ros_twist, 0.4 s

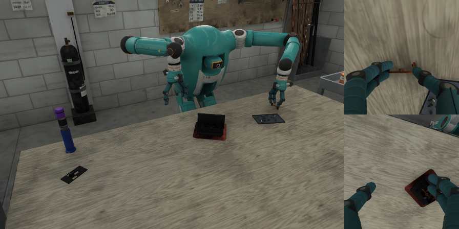R 440 -403 184, 0 0 -100, -31 95 0, 99, tips 0 -59 145, 12 58 147, -12 58 147. L 475 243 32, 0 -8 -100, 97 -24 2, 40, tips 0 29 145, 12 -24 145, -12 -31 146. Base. Camera 1414 -835 664, -81 34 -47, 40 91 -3

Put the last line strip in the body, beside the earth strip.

right_twist: {linear: {x: 0.000, y: 0.000, z: 0.000}, angular: {x: 0.00, y: 0.00, z: 0.00}}
right_gripper: {position: 0.100}
right_thumb: {thumb_x: 0.000, thumb_y: 0.000, thumb_z: 0.000}
right_index: {index_x: 0.000, index_y: 0.000, index_z: 0.000}
right_middle: {middle_x: 0.000, middle_y: 0.000, middle_z: 0.000}
left_twist: {linear: {x: 0.002, y: 0.001, z: 0.007}, angular: {x: 0.00, y: 0.00, z: 0.00}}
left_gripper: {position: 0.024}
left_thumb: {thumb_x: 0.000, thumb_y: 0.000, thumb_z: 0.000}
left_index: {index_x: 0.000, index_y: 0.000, index_z: 0.000}
left_middle: {middle_x: 0.000, middle_y: 0.000, middle_z: 0.000}
cmd_vel: {linear: {x: 0.000, y: 0.000}, angular: {z: 0.000}}
